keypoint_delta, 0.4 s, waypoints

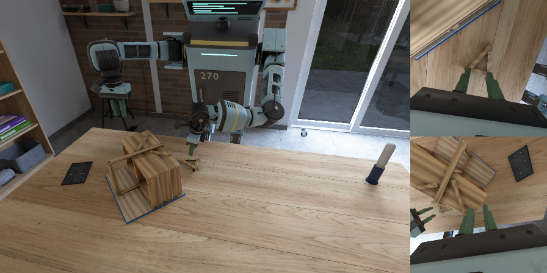R -344 405 803, 0 100 0, -99 0 14, 21. L -62 604 821, -19 97 15, 21 -11 97, 34. Base. Camera 1468, 0 54 84, 100 0 0

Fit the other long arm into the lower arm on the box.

R500501500501499500501500500 L492514497561514459523502474
